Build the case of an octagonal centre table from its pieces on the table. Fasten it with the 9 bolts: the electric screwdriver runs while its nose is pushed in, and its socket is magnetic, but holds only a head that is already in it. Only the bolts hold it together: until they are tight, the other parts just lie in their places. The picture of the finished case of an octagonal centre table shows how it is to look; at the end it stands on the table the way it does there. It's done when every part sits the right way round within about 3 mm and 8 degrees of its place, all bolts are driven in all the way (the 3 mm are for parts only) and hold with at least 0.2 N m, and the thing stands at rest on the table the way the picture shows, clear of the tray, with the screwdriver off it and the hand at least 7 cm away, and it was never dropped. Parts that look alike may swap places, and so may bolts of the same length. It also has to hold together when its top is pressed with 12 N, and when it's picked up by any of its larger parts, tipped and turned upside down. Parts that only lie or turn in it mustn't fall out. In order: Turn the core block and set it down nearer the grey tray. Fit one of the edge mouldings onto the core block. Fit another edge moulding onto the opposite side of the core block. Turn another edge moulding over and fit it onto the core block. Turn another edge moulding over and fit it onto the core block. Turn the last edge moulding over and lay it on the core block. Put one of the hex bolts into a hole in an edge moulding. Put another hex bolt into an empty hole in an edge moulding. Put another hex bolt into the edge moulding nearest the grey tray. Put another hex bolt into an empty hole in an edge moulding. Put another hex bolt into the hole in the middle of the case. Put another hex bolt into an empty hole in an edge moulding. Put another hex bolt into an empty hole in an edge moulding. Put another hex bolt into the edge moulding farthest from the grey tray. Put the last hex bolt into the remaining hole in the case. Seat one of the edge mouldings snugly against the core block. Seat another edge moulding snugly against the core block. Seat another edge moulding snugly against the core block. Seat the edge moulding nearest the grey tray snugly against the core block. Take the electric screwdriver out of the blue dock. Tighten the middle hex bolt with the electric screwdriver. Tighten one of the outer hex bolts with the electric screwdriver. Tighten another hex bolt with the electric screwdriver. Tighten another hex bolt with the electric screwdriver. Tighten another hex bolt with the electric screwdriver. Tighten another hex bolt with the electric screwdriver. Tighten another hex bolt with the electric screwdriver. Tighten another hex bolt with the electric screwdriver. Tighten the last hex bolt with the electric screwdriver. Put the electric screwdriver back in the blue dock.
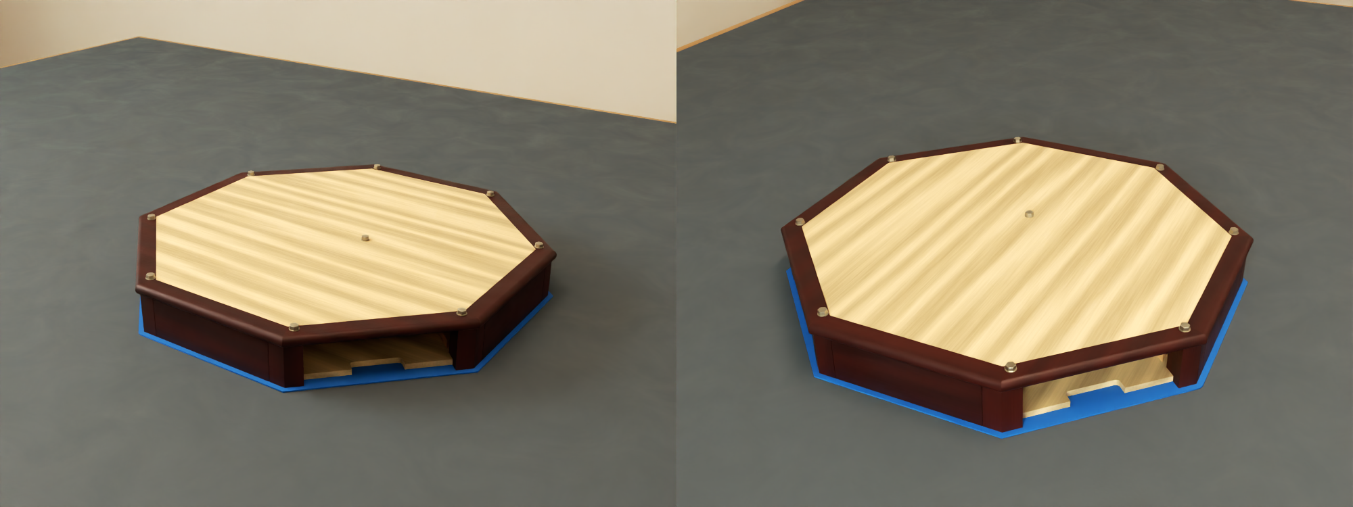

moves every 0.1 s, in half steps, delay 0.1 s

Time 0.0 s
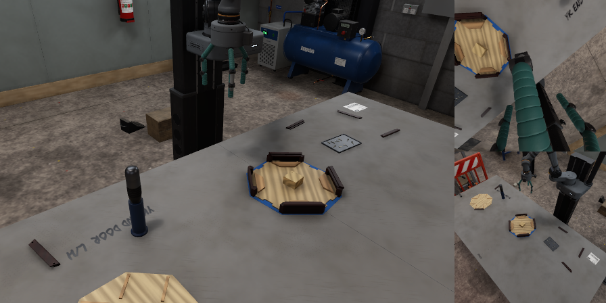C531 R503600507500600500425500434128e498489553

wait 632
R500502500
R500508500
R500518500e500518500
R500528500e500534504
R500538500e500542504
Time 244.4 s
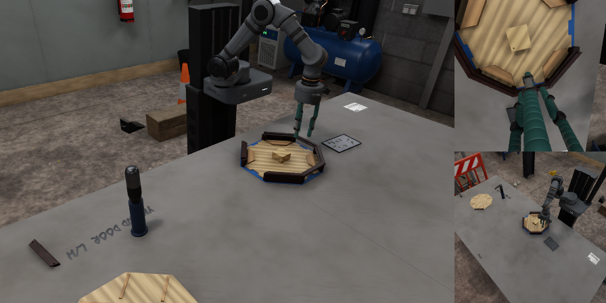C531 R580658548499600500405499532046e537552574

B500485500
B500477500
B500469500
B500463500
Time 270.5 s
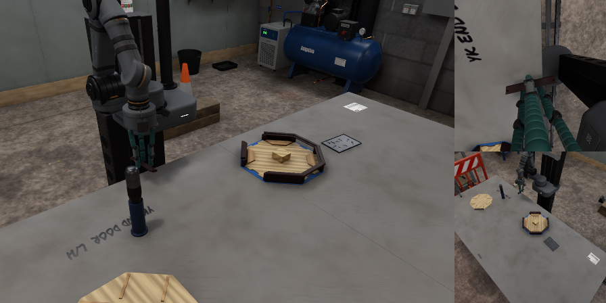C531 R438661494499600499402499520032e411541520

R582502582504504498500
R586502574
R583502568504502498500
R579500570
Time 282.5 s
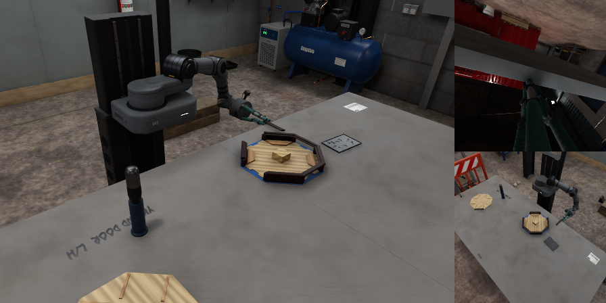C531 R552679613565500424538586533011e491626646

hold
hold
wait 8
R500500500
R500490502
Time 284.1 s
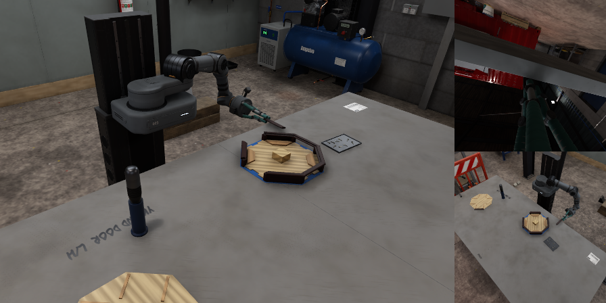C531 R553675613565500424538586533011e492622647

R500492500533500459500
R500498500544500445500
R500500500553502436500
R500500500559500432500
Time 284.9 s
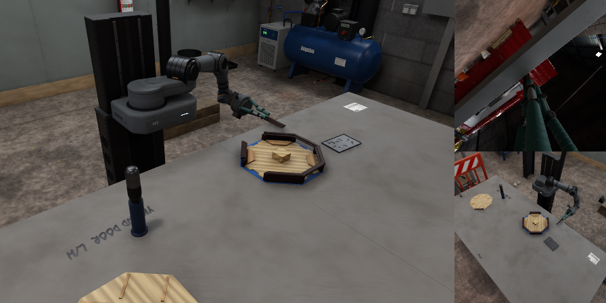C531 R552673613565500424576498565011e492621644

R500500500559500430500
R502500498559500432500
R500500500559500432500
R500500500559500430500
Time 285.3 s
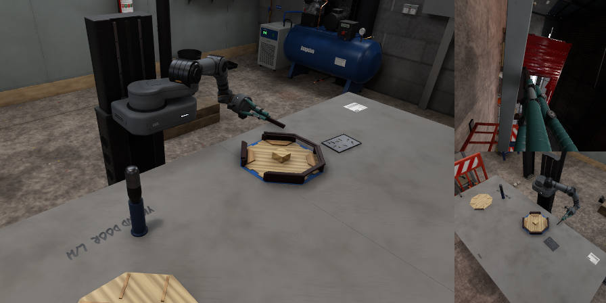C531 R553673613565500424557434549011e492624640

R500500500559500430500
R500500498559500430500
R500500500559500430500
R502500500557498434500e496522472
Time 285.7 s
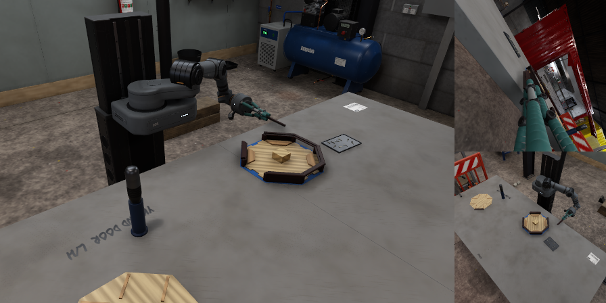C531 R552673613565500424511401510011e491627636

R502500500554498438500
R500506496539500453500
R500514500522500472500
R500522502511500487500
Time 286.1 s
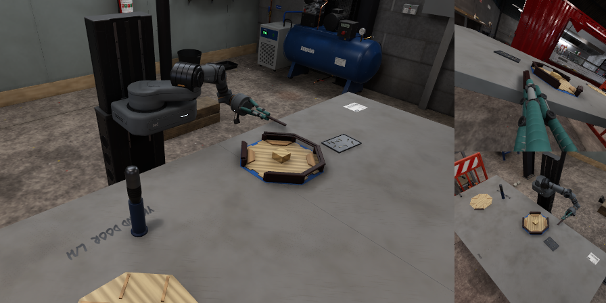C531 R552673612565500424467410472011e491631631

R500526502
R500518500
R500506502500498500500
hold
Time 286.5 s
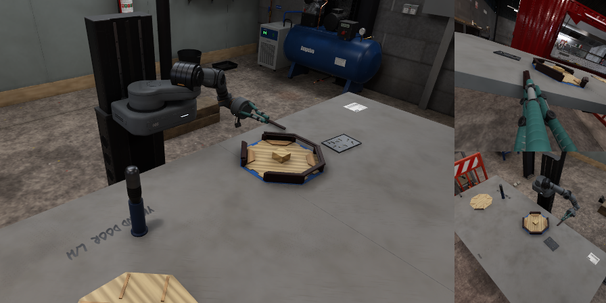C531 R552678613565499424462413468011e490636631

hold
hold
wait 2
R500502498
R500504498
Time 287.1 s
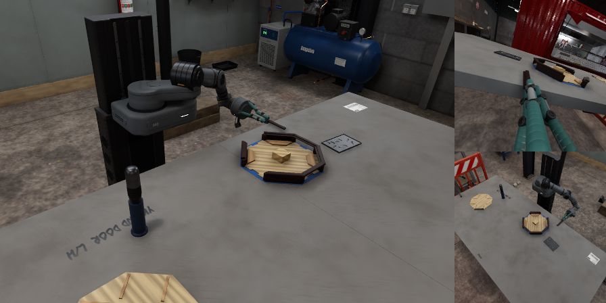C531 R552678613565500424462413468011e490636631

R500506500
hold
R500504500
R500506500
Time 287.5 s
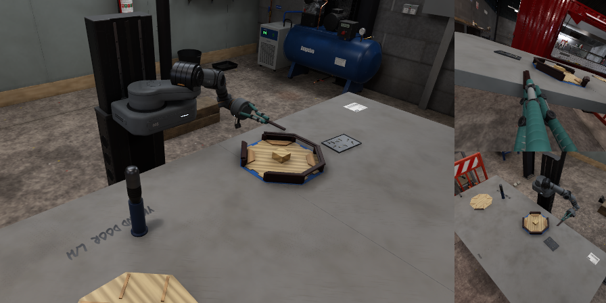C531 R552679613565500424462413468011e490637631

R500500500
hold
hold
hold
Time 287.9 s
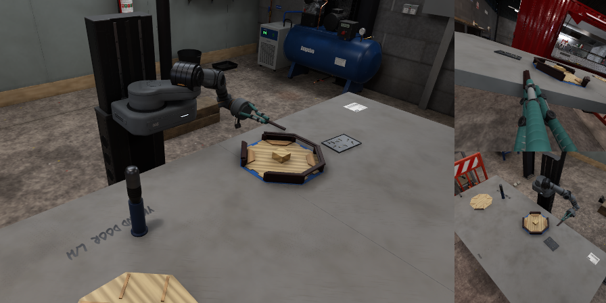C531 R552679613565500424462413468011e490637631

hold
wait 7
R500500500500500500507
hold
R500500500500500500514
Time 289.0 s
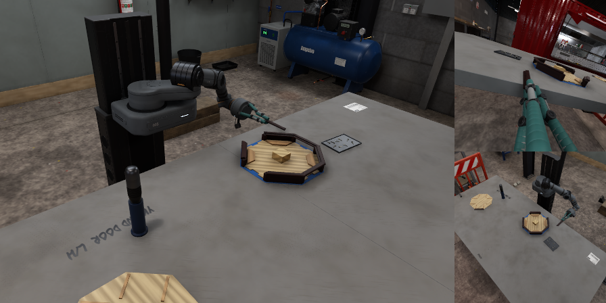C531 R552679613565500424462413468011e490637631

R500500500500500500506
hold
hold
R500500500500500500510
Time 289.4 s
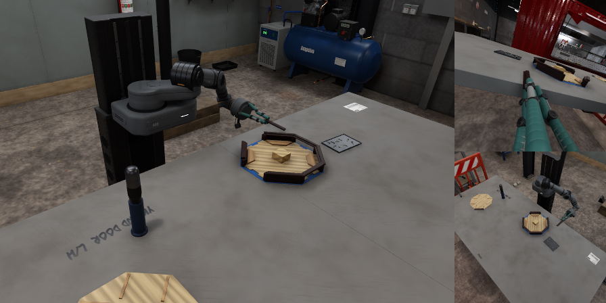C531 R552679613565500424462413468017e490637631

hold
hold
hold
R498500504500500500503
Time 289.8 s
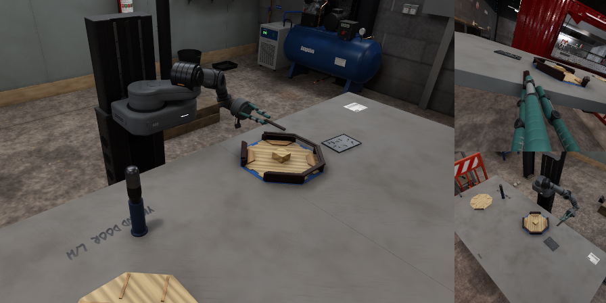C531 R552679613565500424462413468027e490637631

R493500511
R483500519
R476500528
R474494528
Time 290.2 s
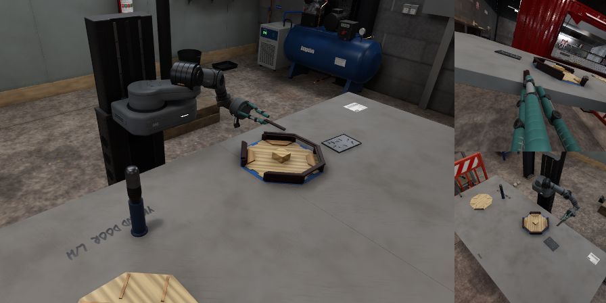C531 R551679615565500424462413468030e489637633

R478480524
R487456515500500500509
R493430511
R494414506500502500515
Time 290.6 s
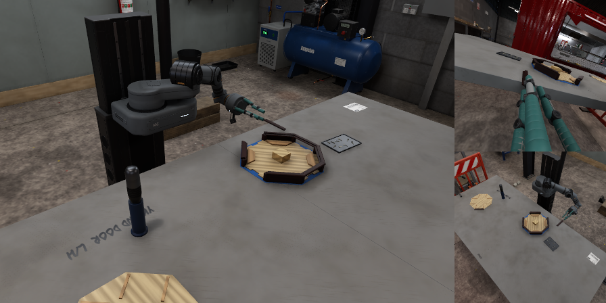C531 R546674620566500424462413468031e486632637

R496412504
R496424502
R498444502
R498464500
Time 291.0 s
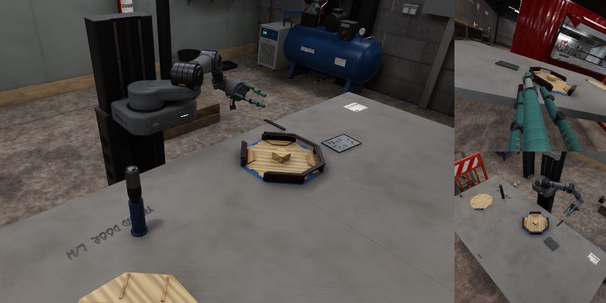C531 R545656621565501424463413467046e486615636

hold
R500496500500500498505
hold
hold
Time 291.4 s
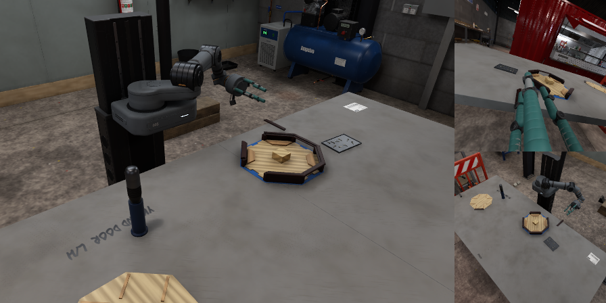C531 R545651622565500424462413467046e485611636

R500502500498500500497
hold
hold
hold
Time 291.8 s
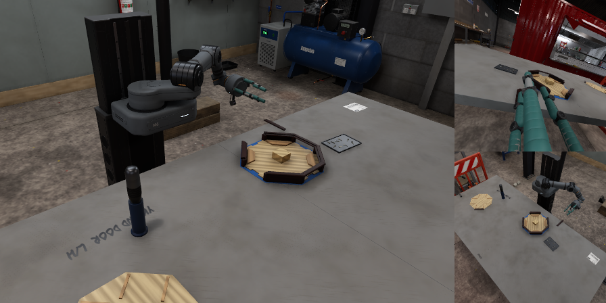C531 R545651622565499424462413468048e485612637

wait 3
B500501500
B500509500
B500521500
R504502502 B500529500
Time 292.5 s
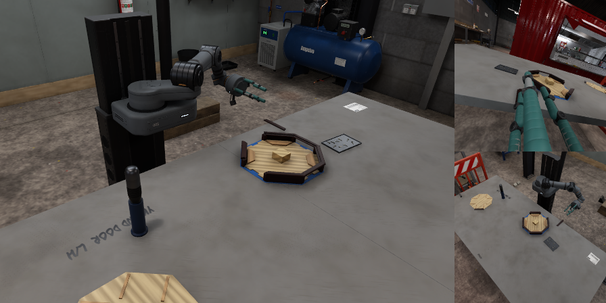C531 R546651622565499424462413468048e486612637

B500525500
B500512500
hold
hold
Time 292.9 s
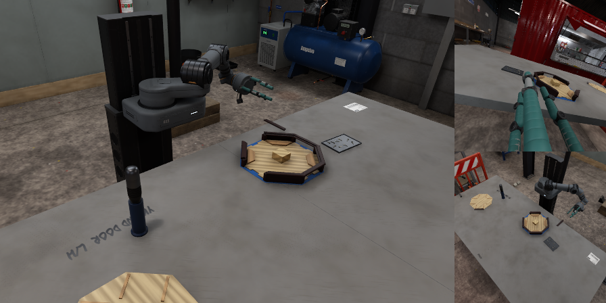C531 R554652629565499424462413468048e494612644

hold
hold
hold
hold
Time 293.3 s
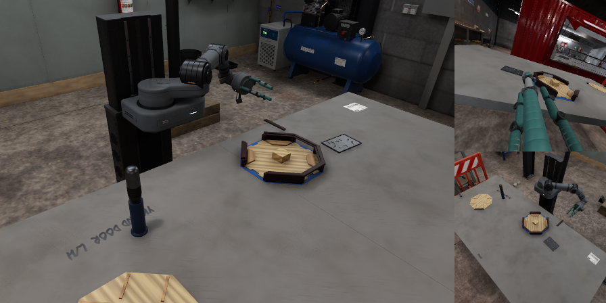C531 R553651628565499424462413468048e493611643

hold
hold
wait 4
R502500498500500504500
R506504494505500514500
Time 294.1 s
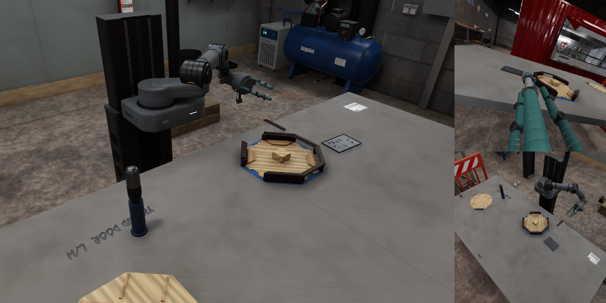C531 R553651628565499424462413468048e493611643

R509506487508498527500
R515508481511496541500
R518512479516494551500
R518514479518492555500
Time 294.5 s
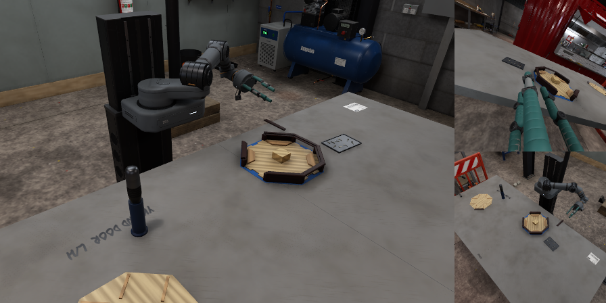C531 R555653626565516426480409463048e495604637

R518512479518490555500
R518512479518488553500
R518512479520484553500
R516512479522482551500
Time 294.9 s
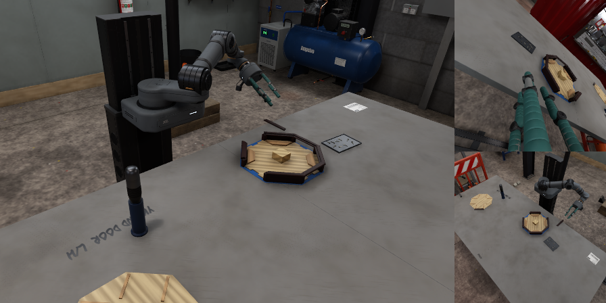C531 R559655621556550434520415452048e499591621

R516510479522480549500
R517510481524476548500
R519510481525474546500
R518510479527474544500e532474421
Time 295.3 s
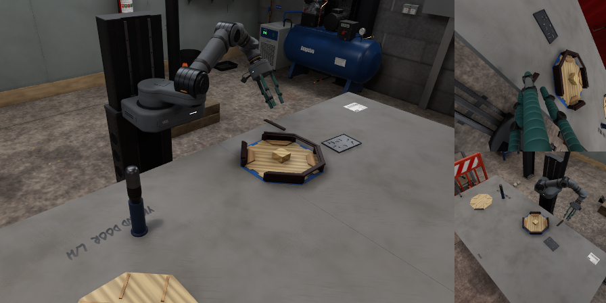C531 R563658617541578452557437447048e505579605

R516510479527474544500
R517510481529472542500
R517508481531470538500
R515510479533470536500
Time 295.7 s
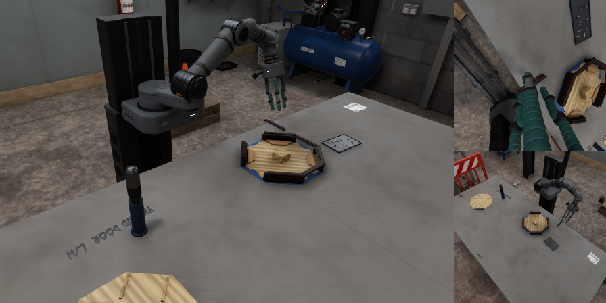C531 R566660612520595476583471452048e512575589

R513512481530474530500
R509520489519484519500
R504522496509492509500
R500514500
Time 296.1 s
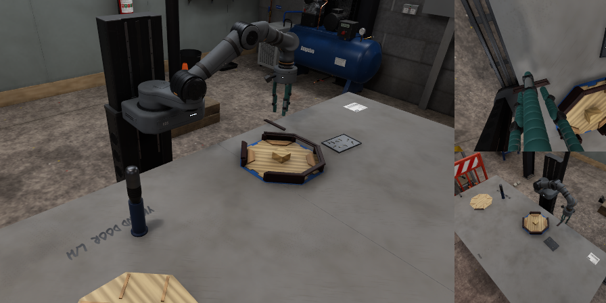C531 R569663609501600498594498465048e520575578

hold
hold
hold
hold
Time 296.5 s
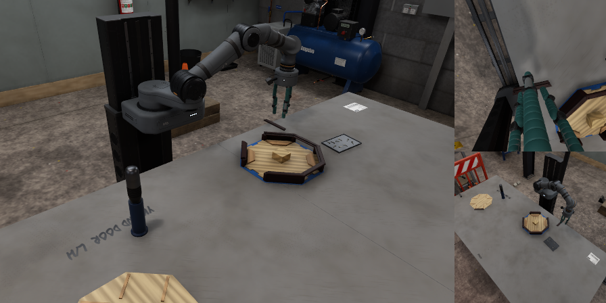C531 R569665609500600499594500467048e521576578

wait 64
R498502498
R487514491
R477524482
R472528476
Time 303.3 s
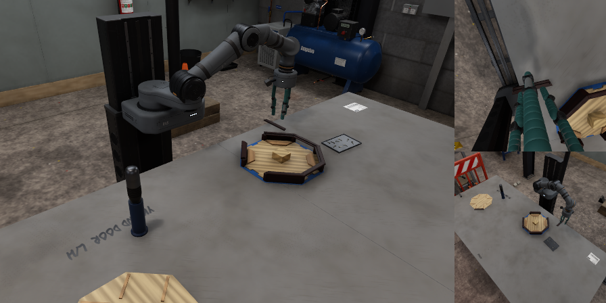C531 R567667607500600499594500467048e520576577

R472530476
R479530484
R489528491
R496522496
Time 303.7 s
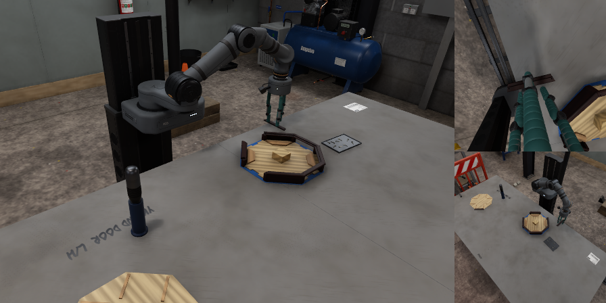C531 R562674603500600499594500467048e517576574

R500516498
R500508500
hold
hold
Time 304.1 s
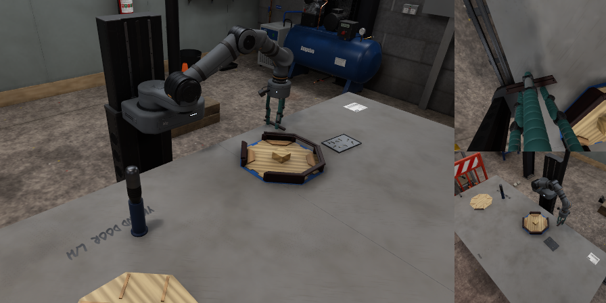C531 R562676603500600499594500467048e517578574

hold
hold
hold
R500504500500500500475
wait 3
